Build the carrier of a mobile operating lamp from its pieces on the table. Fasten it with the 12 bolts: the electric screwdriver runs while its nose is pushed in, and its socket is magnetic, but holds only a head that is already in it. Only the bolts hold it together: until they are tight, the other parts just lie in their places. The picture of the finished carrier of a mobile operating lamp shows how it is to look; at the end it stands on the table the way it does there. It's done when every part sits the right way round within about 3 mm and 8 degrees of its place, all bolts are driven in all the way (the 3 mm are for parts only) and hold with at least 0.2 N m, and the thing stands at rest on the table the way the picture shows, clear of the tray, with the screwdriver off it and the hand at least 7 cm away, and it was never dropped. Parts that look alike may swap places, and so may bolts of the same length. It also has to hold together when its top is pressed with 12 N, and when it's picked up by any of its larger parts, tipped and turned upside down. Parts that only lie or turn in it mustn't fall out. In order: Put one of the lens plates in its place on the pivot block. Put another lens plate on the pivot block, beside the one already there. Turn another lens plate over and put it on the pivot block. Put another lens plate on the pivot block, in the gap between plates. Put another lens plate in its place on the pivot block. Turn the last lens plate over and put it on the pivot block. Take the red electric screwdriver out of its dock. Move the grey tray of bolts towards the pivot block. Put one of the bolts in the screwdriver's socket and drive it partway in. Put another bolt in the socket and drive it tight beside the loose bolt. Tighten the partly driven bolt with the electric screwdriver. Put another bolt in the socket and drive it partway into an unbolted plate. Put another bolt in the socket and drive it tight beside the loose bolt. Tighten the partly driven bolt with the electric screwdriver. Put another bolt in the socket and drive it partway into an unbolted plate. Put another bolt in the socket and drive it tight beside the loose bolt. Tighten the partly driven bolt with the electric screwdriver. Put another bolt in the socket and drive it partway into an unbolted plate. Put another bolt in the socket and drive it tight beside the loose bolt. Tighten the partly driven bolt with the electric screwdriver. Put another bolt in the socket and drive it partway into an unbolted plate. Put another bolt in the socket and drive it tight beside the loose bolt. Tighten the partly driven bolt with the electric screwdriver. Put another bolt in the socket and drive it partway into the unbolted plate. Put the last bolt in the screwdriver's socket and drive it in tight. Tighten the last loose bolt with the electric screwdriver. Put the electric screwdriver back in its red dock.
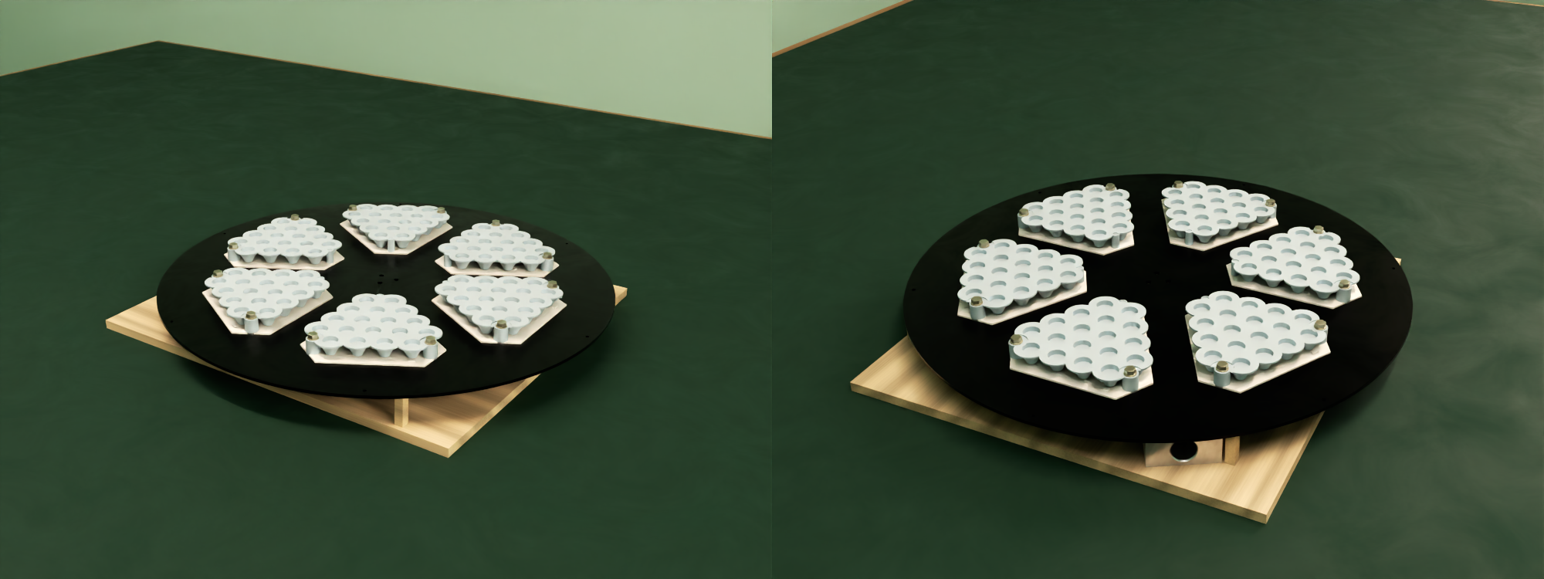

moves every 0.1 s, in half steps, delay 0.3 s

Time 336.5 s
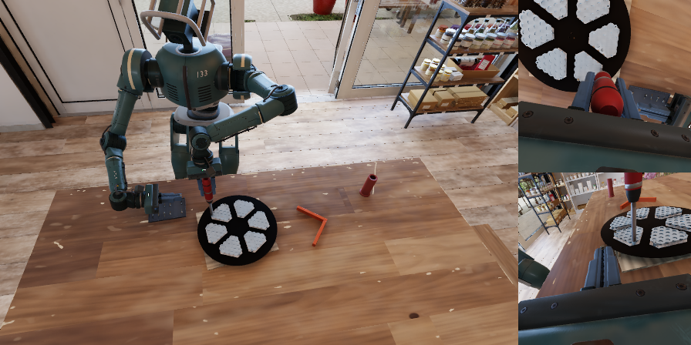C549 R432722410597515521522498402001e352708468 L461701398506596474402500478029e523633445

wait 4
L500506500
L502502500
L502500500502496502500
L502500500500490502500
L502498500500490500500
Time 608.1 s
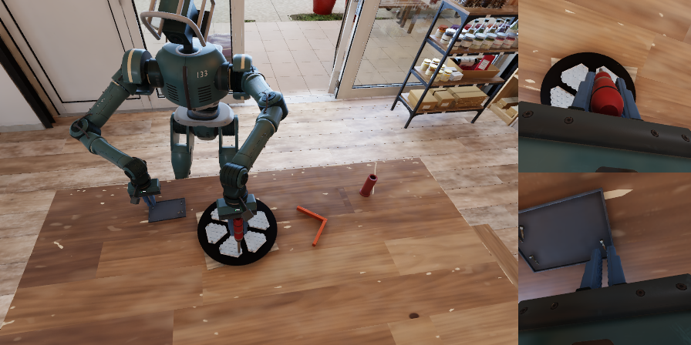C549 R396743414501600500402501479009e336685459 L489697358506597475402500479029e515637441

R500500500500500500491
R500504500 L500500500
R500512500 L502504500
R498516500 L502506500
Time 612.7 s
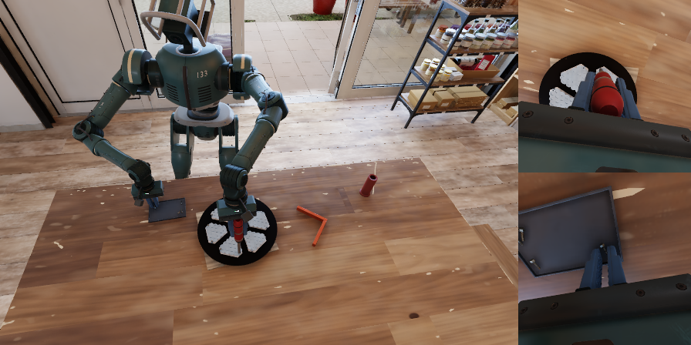C549 R399746414500600500402501479010e338687459 L489699358506596474402500479029e515637441

R502502498500500500505
hold
hold
L500508500
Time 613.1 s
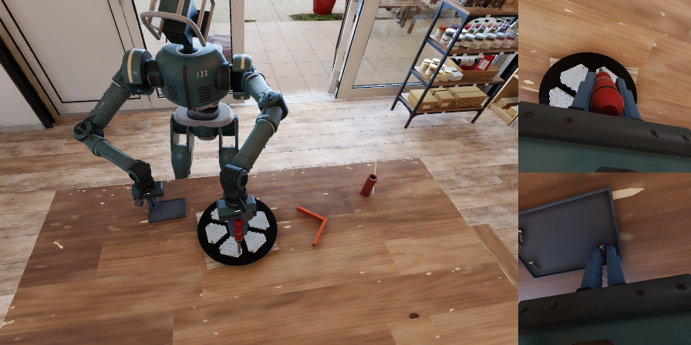C549 R399747414500600500402500479004e338687459 L489699358506596474402500479029e515637441

L500510500
R502502498
R501502496
hold
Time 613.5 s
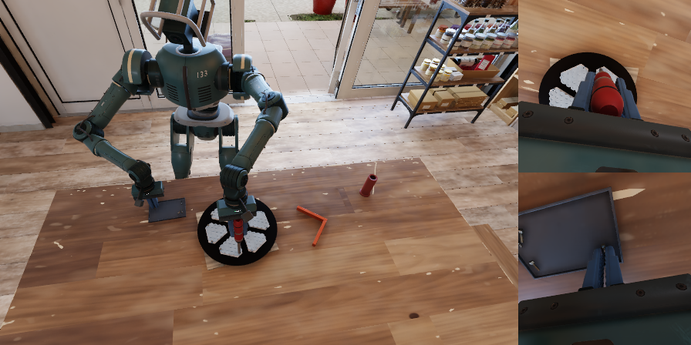C549 R399747414500600500402500479005e338687458 L489700358506596474402500479029e515637441

R501502494
R501502494 L500508502
hold
hold
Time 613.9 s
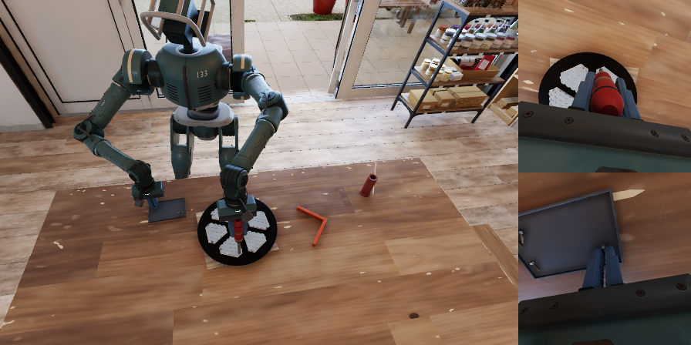C549 R399747414500600500402500479005e338687458 L490700358506596474402500479029e515637441

L500508500
R500502498500500500495 L500510500
hold
hold
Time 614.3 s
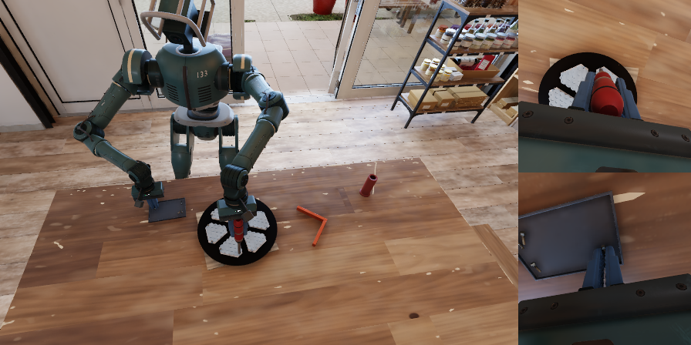C549 R399747413500600500402500479005e339687458 L490700358506596473402500479029e516637441

hold
hold
hold
hold
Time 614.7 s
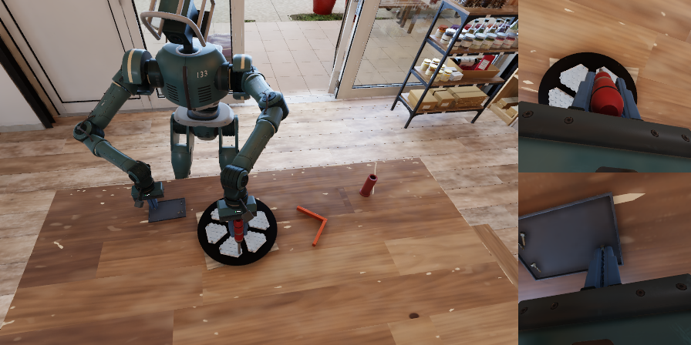C549 R399747413500600500402500479001e339687458 L490700358505596474402500479029e516637441

hold
hold
hold
hold
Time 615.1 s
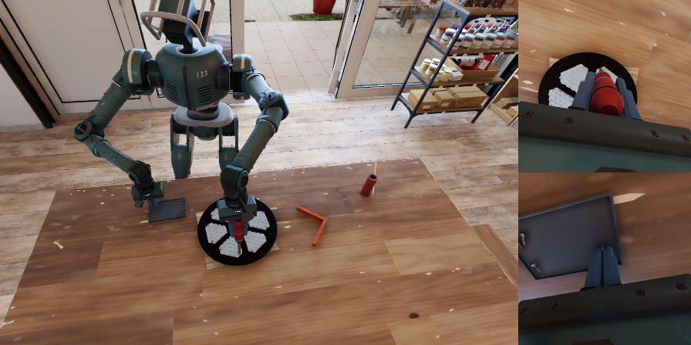C549 R399747413500600500402500479001e339687458 L490700358505596474402500479029e516637441

hold
hold
hold
hold
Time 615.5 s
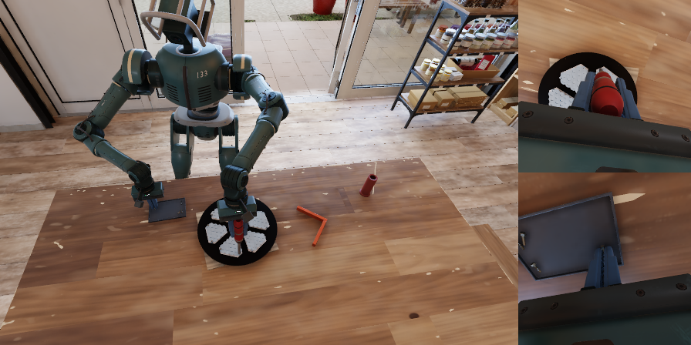C549 R399747413500600500402500479001e339687458 L490700358505596474402500479029e516637441

hold
hold
hold
hold
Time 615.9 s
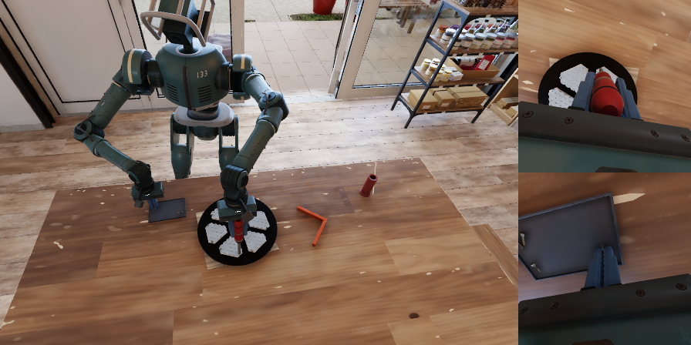C549 R399747413500600500402500479001e339687458 L490700358505596474402500479029e516637441

hold
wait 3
R502496500 L500510500
R502488500 L500512500
R504476499500498500500 L500512500
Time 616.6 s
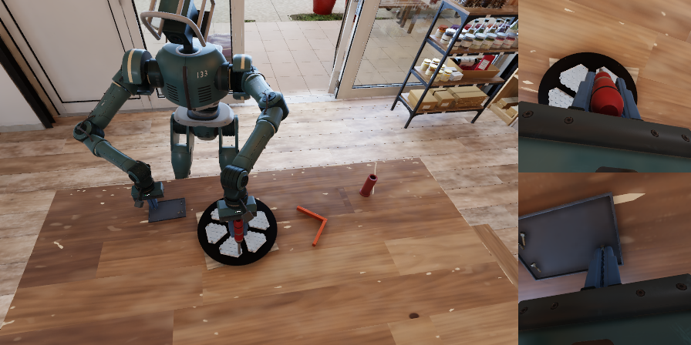C549 R399747413500600500402500479001e339687458 L490700358505596474402500479029e516637441

R504468499502496498500
R508466498502488489500
R514468497502480481500
R524476499502470471500 L498510500
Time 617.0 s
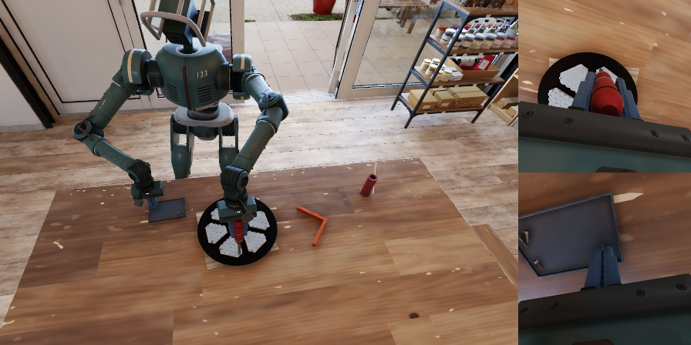C549 R399744413500600500402500479001e338686458 L490701358506596474402500479029e516638441

R532484497502460461500
R536488497499454455500
R538488496496454454500
R538490496492456453500
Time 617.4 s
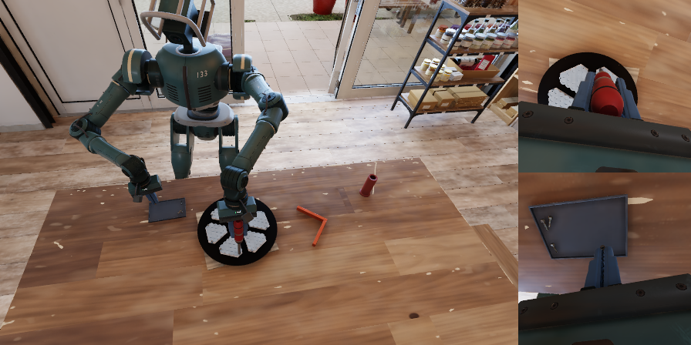C549 R403737413514599502408514464001e336684458 L490701358506596474402500478029e515638441

R538488496488458451500 L500510502
R536486497484460452500
R534486497482464453500
R534488495480466451500 L500510500
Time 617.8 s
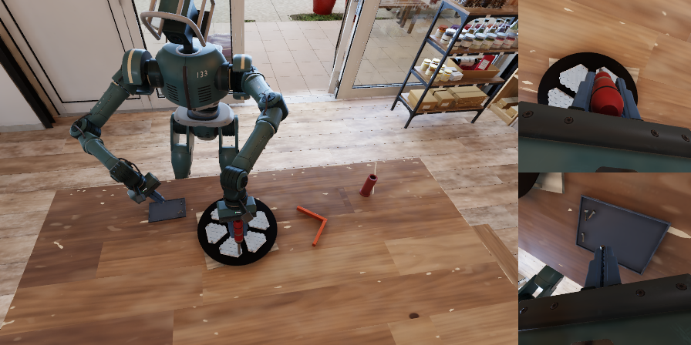C549 R411734412545589510435540436001e334688462 L490701358506596474402500478029e515638441

R536486495475466450500
R536484497471470449500
R534482497471474447500
R534480495469476447500
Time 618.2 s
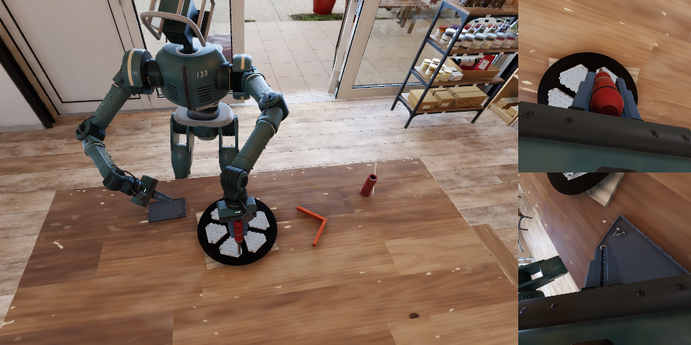C549 R419731411571569515472546416001e336694465 L490701358506596474402500478029e516638441

R532478495467480448500
R528482496467484452500
R522486495471488459500
R516490497479494470500
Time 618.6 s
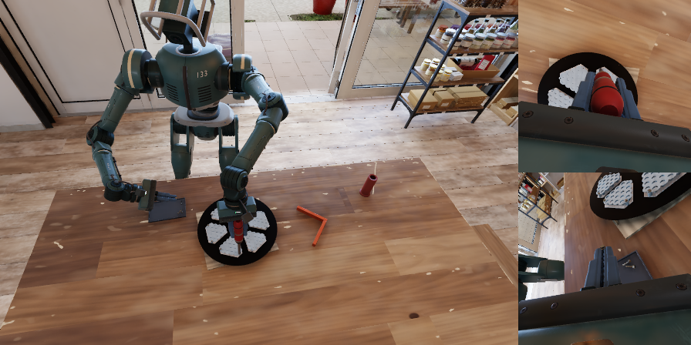C549 R426726410589541518506529405001e342702467 L490701358506596474402500478029e516638441

R512494498488498480500
R506498499494498491500
hold
hold
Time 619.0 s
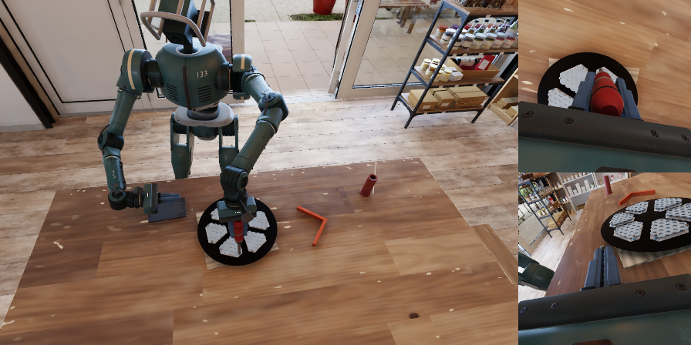C549 R431723410596517520520504402001e350707468 L490701358506596474402500478029e516638441

hold
hold
L500508500
L500500500
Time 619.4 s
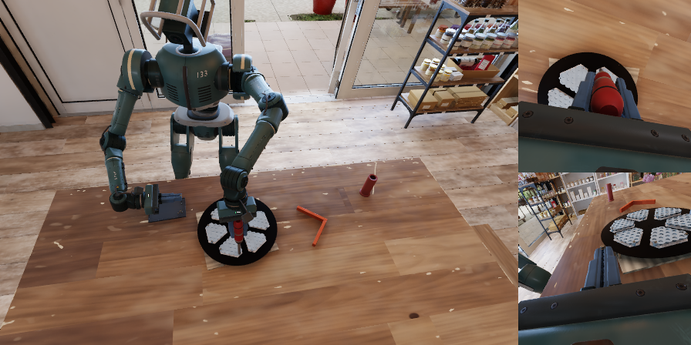C549 R432722410597513521521500402001e351708468 L490701358506596474402500479029e516638441

L500496500502498500500
L502498500502492500500
L502498500502490500500
L502496500500494500500
